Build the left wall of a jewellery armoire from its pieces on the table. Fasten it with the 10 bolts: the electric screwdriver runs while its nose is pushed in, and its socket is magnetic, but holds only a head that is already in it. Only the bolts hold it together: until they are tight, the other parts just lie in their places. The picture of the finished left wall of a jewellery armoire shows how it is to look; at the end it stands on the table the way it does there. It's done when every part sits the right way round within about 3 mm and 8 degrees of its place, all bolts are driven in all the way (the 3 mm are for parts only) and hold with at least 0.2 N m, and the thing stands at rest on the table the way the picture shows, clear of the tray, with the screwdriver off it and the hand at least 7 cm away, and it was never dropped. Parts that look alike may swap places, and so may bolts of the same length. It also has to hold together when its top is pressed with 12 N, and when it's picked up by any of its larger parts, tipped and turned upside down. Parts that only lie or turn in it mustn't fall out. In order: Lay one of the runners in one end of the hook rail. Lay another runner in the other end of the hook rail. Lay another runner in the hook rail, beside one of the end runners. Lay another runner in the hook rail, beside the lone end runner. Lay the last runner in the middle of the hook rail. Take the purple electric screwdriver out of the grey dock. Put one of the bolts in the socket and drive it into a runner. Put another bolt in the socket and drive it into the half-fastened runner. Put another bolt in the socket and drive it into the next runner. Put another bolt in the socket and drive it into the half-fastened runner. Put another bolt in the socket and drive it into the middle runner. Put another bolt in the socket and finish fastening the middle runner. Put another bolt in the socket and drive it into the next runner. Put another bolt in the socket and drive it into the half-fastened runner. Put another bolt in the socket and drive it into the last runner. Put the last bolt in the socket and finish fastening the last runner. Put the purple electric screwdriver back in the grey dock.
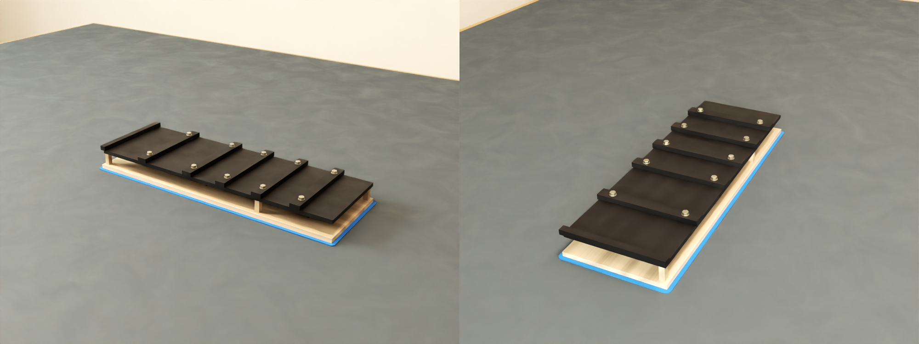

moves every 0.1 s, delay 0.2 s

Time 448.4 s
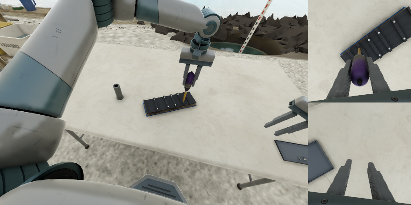C550 R636627319475597506433478571038e667561231 L544601369500600502403500523033e461516353 E514550

R545507457499482486500
R540509460498484488500
R534512464498487491500
R525516472499492494500
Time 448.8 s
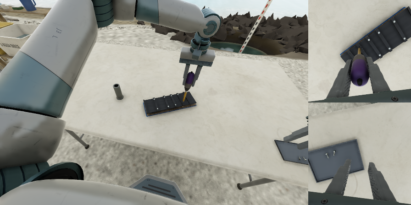C550 R654630302492600502415492553041e667557218 L544601369500600502403500523033e461516353 E514550

R518518480499495496504
R511515488
R506511492500499499497
hold
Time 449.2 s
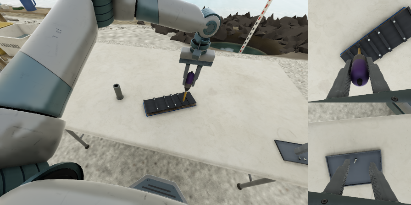C550 R662635294498600500410499544045e666554210 L544601369500600502403500523033e461516354 E514550

R500501498
R499499499
hold
hold
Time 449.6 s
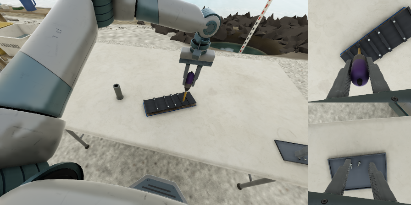C550 R664639292499600500410499543042e666554208 L544601369500600502403500523033e461516353 E514550

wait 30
R499499499500501500500
R502498500500506500500
R505497501500513500500
R509496502500524499500
R512495503500533499500
R514495503500537499500
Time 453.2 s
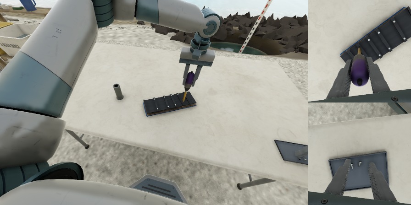C550 R665638292499600500413499549042e666554208 L544601369500600502403500523033e461516353 E514550

R514495502500535500500
R511500501500527500500
R506504501500517500500
R502505501
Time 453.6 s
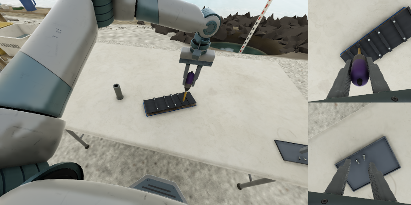C550 R670637293500600500439500579042e666554209 L544601369500600502403500523033e461516353 E514550

R500503500
hold
hold
hold
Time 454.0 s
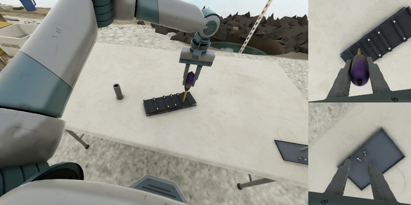C550 R672639294499600499452500588042e666555210 L544601369500600502403500523033e461516353 E514550

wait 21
R499499499500499500475 L499498498
R499499499500495500500 L498500497
R499500499500491500500 L498501495
R498500499500487500500 L497502495
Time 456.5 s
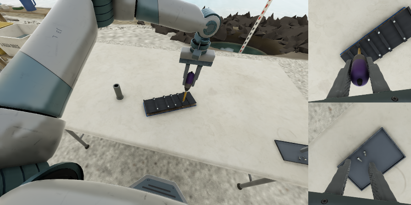C550 R672639294500600499451500587039e666555210 L544601369500600502403500523033e461516353 E514550

R497501499500486500500 L498502496
R497500499500489499500 L498502498
R498501499500492499500 L499502499
R499502499 L499502499
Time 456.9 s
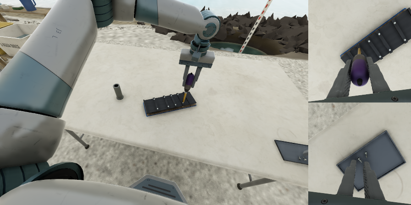C550 R671640294499600499440500580017e666555210 L544603368500600503403500523033e461516354 E514550

R499504499 L499502499
R499506499 L498503499
R499506499 L498503499
R499506499 L498503498
